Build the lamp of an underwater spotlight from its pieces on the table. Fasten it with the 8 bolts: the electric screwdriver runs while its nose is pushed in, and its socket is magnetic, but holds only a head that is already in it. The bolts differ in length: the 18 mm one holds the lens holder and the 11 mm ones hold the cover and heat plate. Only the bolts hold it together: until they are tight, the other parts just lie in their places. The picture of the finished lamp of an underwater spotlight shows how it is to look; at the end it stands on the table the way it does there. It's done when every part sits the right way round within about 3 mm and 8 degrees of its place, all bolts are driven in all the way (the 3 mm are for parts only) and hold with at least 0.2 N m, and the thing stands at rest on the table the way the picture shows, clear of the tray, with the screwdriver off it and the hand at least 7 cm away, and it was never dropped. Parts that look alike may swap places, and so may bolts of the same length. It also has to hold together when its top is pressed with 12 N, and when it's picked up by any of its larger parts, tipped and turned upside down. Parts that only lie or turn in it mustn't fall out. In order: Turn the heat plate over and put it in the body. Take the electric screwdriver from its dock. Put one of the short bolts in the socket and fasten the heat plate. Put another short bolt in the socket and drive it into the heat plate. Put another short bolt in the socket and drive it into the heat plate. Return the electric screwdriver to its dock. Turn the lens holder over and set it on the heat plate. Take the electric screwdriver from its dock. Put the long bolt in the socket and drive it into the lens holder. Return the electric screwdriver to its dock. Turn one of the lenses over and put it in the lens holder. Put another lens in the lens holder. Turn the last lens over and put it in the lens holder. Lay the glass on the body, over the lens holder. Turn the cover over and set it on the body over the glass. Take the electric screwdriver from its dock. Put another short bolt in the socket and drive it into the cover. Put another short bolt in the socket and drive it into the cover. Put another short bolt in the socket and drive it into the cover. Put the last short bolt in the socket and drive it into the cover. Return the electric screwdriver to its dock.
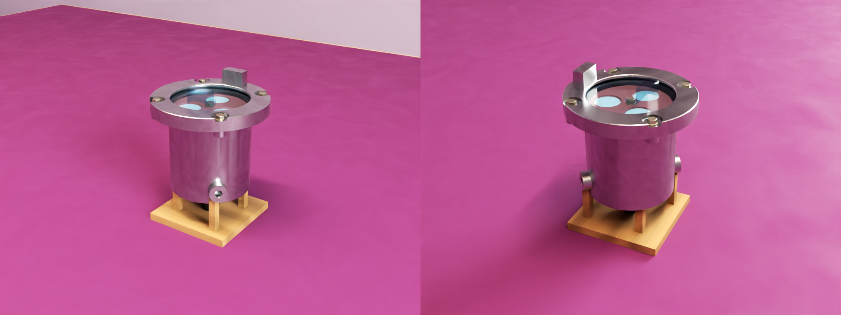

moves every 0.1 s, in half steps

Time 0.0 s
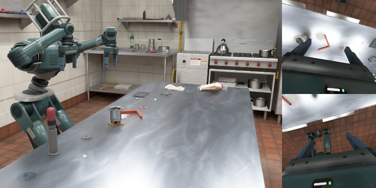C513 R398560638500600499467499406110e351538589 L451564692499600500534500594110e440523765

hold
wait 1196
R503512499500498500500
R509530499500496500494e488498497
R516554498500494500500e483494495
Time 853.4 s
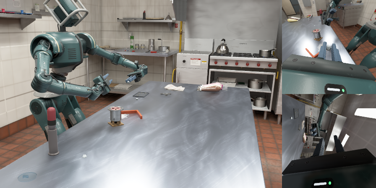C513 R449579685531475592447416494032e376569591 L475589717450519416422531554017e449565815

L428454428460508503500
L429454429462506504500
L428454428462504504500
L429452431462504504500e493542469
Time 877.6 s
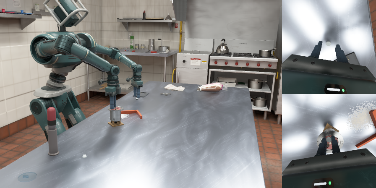C513 R459614634500600500529500596017e405523597 L492632771500600499456501590044e444554825

R500500500500500500514
R500500500500500500506
hold
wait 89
R500496500
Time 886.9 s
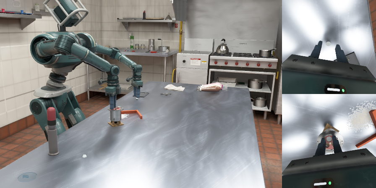C513 R459614634500600500529500596023e405523597 L492632771500600499456501590044e444554825

R500482500
R498466499
R489446496
R477434488500498500500
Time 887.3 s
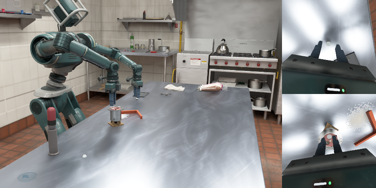C513 R458608634500600500529500596023e402520596 L492632771500600499456501590044e444554825

R454436480500494500500
R434444471500492500500
R425448468499490502500
R426450470499490502500
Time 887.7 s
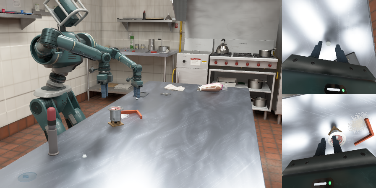C513 R446595629500600500524500597023e387515589 L492632771500600499456501590044e444554825

R427452473499490502500
R433456473500492500500e415514475
R443464475501494503500
R457472478501496503500
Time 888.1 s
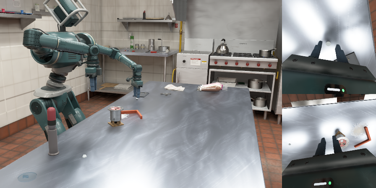C513 R433586623500600500518500598023e370517584 L492632771500600499456501590044e444554825

R472482484499496502500
R482490491
R491496494
hold
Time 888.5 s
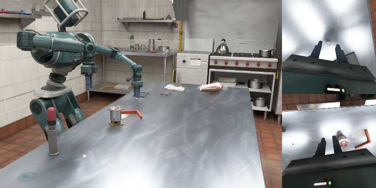C513 R428583621500600500516500599023e364518583 L492632771500600499456501590044e444554825

hold
hold
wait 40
L500502500500500500495
L500504500
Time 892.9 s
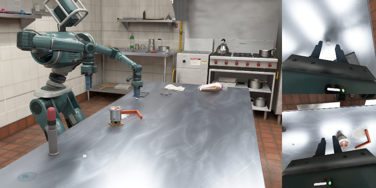C513 R428583621500600500516500599023e364518583 L492632771500600499456501590039e444554825

L503508499
L503512499500500500495
L502514501
L500516500500500500495
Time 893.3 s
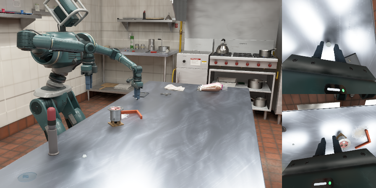C513 R428583621500600500516500599023e364518583 L492635772500600499456500590030e444555824

L500516500
L500510500500500500497
hold
hold
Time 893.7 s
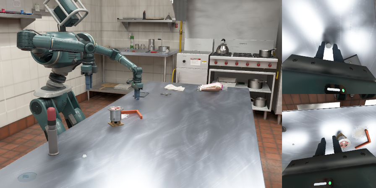C513 R428583621500600500516500599023e364518583 L492637771500600499456500590026e444556824

L500500500500500500495
hold
L500500500500500500495
hold
